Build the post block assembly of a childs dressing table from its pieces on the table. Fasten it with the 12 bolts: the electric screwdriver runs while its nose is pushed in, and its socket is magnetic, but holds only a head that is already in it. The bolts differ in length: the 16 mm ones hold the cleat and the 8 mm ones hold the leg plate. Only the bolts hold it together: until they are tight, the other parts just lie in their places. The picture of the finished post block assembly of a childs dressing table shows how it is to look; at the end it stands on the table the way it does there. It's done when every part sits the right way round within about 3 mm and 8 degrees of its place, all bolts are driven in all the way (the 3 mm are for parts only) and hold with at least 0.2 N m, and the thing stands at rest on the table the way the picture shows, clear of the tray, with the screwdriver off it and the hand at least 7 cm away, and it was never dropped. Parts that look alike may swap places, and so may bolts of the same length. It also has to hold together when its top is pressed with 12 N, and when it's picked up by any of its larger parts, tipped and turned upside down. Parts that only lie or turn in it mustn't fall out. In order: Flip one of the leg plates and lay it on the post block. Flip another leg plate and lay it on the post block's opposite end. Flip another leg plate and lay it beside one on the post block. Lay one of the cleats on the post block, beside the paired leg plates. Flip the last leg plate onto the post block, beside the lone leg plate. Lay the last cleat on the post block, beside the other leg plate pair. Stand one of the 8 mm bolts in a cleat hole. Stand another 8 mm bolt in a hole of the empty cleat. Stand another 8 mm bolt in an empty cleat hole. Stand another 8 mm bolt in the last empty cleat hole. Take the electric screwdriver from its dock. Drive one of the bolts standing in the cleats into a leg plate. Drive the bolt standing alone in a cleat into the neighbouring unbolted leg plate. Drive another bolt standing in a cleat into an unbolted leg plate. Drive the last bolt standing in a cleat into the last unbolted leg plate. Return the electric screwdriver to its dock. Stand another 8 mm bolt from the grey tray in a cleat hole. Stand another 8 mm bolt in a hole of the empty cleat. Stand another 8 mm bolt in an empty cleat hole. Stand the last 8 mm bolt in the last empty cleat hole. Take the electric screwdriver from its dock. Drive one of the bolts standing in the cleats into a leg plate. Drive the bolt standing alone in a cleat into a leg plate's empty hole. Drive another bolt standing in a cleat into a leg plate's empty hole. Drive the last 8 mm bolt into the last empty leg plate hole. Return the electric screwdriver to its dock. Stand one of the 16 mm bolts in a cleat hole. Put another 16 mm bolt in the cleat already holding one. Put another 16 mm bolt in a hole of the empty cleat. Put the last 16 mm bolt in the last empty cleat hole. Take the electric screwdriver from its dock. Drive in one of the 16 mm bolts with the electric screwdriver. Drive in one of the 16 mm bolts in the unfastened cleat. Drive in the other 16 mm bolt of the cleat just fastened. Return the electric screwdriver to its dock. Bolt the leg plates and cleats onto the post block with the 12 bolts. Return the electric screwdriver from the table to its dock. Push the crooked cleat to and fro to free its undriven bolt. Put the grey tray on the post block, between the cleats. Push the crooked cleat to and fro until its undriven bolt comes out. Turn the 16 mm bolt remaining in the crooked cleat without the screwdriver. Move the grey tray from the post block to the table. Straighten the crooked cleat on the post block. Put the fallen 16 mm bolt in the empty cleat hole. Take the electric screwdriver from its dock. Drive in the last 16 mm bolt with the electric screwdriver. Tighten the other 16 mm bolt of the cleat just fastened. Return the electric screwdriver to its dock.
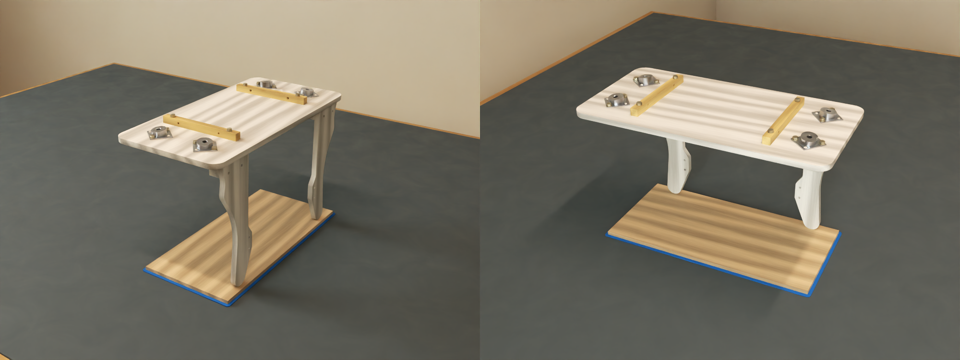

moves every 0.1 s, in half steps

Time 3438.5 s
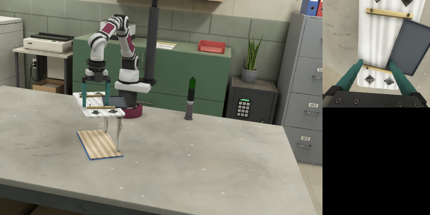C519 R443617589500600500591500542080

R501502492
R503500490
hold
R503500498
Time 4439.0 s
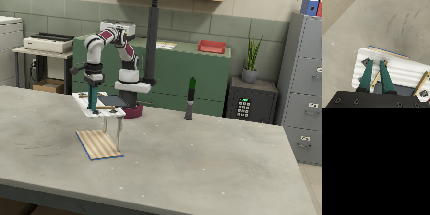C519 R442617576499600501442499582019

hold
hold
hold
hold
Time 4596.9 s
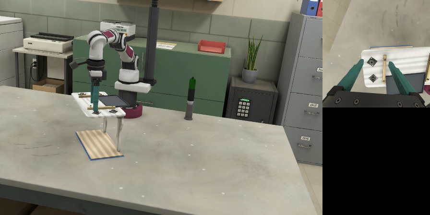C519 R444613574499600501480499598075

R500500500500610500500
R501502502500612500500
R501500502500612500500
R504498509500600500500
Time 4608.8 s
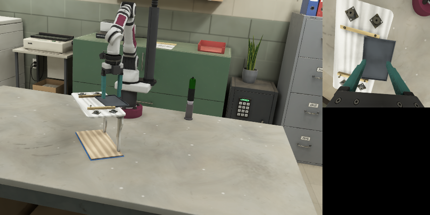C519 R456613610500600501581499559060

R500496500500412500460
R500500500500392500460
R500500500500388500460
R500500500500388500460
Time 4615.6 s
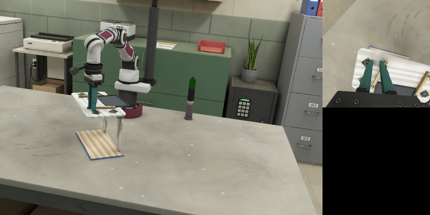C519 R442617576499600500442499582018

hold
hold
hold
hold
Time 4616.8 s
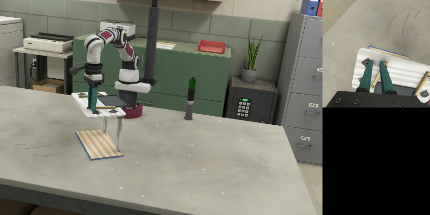C519 R442617576499600500442499582019

hold
hold
hold
hold
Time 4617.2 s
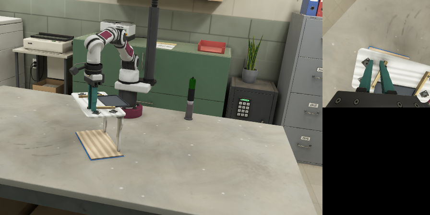C519 R442617576499600500442499581019

hold
hold
hold
R498500501500496500491
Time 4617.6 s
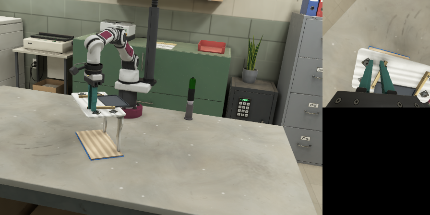C519 R442617576499600500442499581019

hold
hold
hold
R500498500
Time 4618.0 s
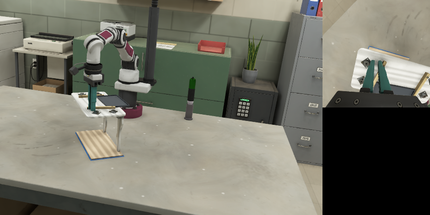C519 R441617576499600500441499580009

R500490500
R502482499
R502478499
R500480500500502500500
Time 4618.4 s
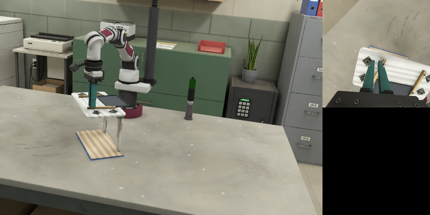C519 R442613576499600500441499581009

R500488500500520500500
R502496499500534500500
R509500496500526500500
R514500492500510500540
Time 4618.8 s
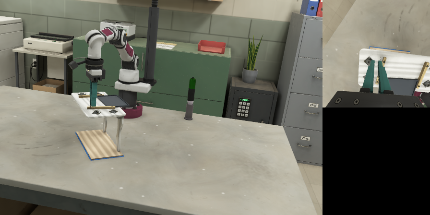C519 R443612576499600500455499589009

R511500494500502500540
R506500498502500499540
R502500499500500500540
R500500500500500500540
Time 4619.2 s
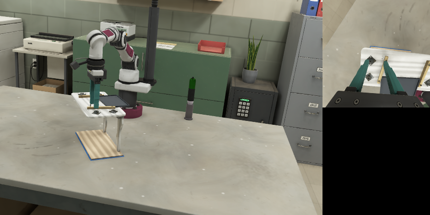C519 R444612575499600501455499589044

R500500500500500500536
hold
hold
R500502500
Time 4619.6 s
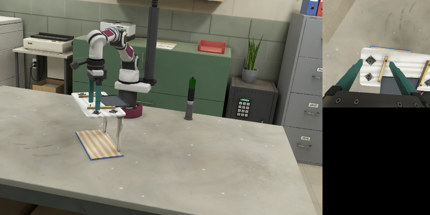C519 R444612575499600501455499589080

R500510500
R500518500
R500520500
R499518498
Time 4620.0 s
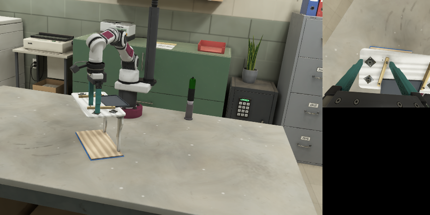C519 R444616575499600501455499589080

R499514498
R500510500
hold
hold
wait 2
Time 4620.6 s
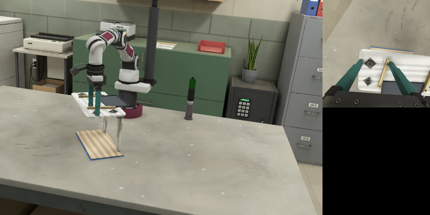C519 R444618575499600501455499589080

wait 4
R500500500500500500492
hold
hold
hold
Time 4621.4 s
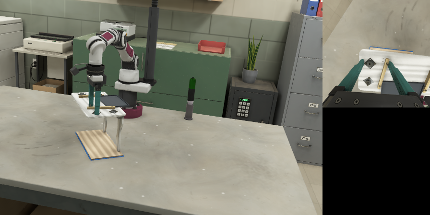C519 R444618575499600501455499589072

R500500500500500500483
hold
R498502501
R500502500
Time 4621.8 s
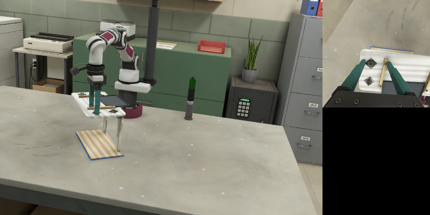C519 R444617574499600500455500590065

hold
R499500498
R500500497
hold
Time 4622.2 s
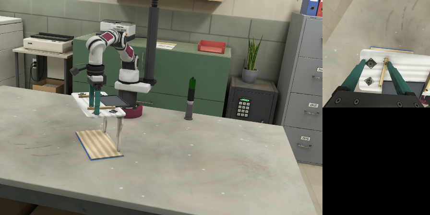C519 R444618574500600501456499590065

hold
hold
hold
hold
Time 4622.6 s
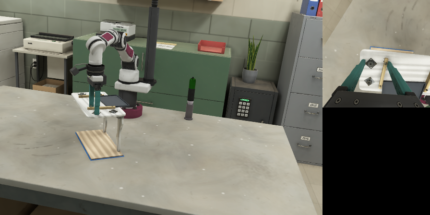C519 R444618574500600501456499590065

hold
hold
hold
hold
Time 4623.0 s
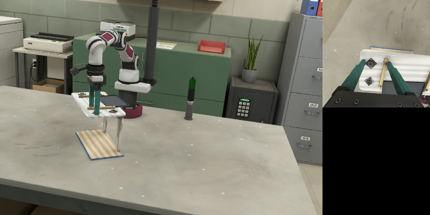C519 R444618574500600501456499590065

hold
R500500497500498500514
R500500497500498500511
hold
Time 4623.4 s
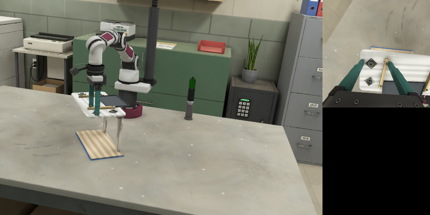C519 R444617574500600501456499590079

hold
R500496500
R502488499
R502480499
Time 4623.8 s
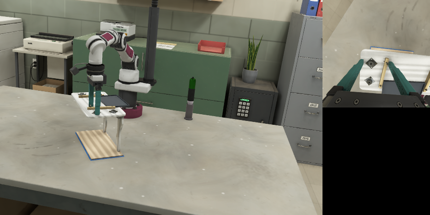C519 R444616574500600501456499590076

R501478502
R501480502500516500500
R500490500500558500500
R500498500500594500484
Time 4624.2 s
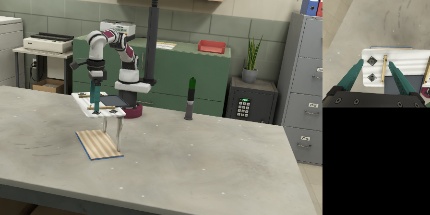C519 R444613574500600501472499596076

R500500500500610500500
R500500500500612500500
R500500500502612499500
R504500512502598499500
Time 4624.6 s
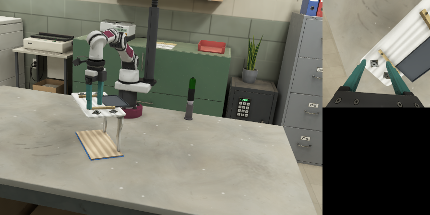C519 R444613574500600500541500591060

R514498542501564502500
R526498568501534502500
R532498581500524500500
R533498585502522499500
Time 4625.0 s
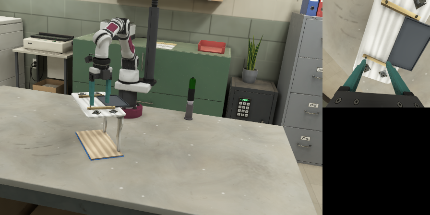C519 R448613586499600500576501564060

R532498586502520499500
R532498586502520499500
R532498586503520500500
R527498577504520499500
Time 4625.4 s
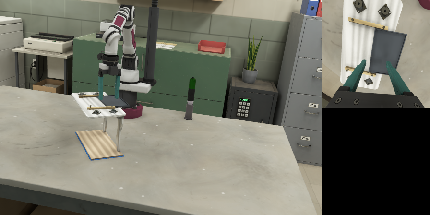C519 R455612604499600499585501552060

R517500547
R508502517
R502510503
R500518500
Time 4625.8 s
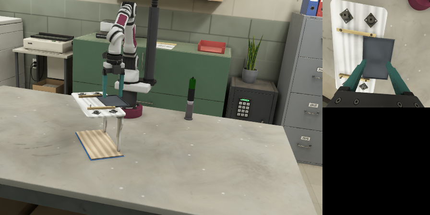C519 R457613610500600500588500548060

R500520500500500500500
R500516500
R500510500
R500508500
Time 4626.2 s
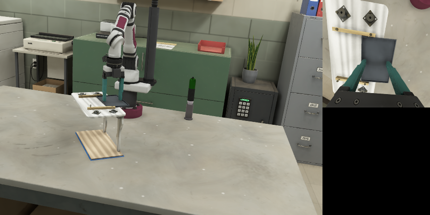C519 R457617610500600500588500548060

hold
hold
hold
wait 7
R501500502500500500520
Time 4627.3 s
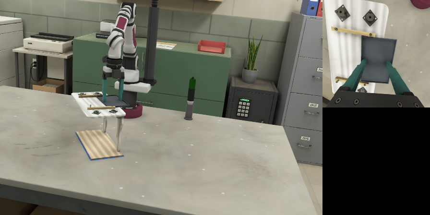C519 R457617610500600500588500548060

hold
hold
hold
hold
hold
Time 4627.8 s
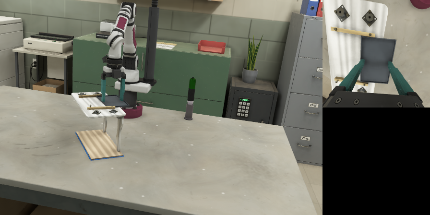C519 R457617610500600500588500548070

hold
hold
hold
hold
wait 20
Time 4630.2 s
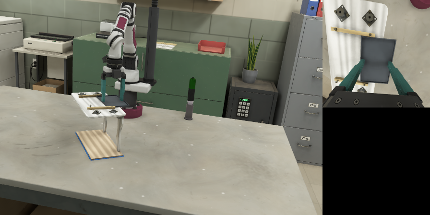C519 R457617610500600500588500548070

hold
hold
hold
hold
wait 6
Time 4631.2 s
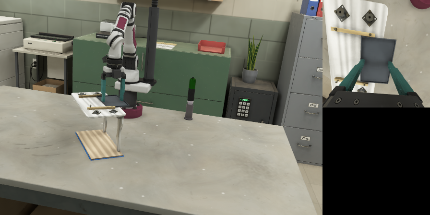C519 R457617610500600500588500548070

hold
hold
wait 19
R500500497500498500500
R499500496500496500500
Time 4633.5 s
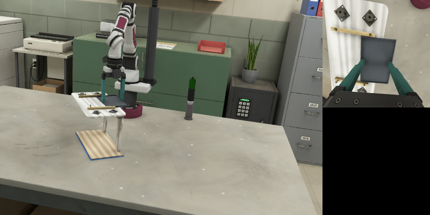C519 R457617610500600500588500548070

R496500498500492500500
R494500499499490498500
R494500499499490498500
R494500499500492500500
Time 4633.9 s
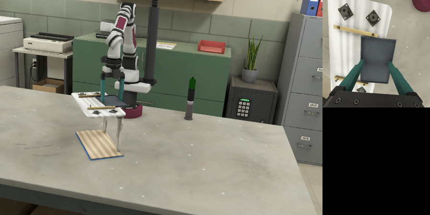C519 R456617610500600501585500552070

hold
hold
hold
hold
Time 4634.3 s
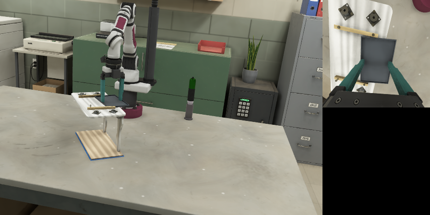C519 R456617610500600501585500552070

hold
hold
hold
hold
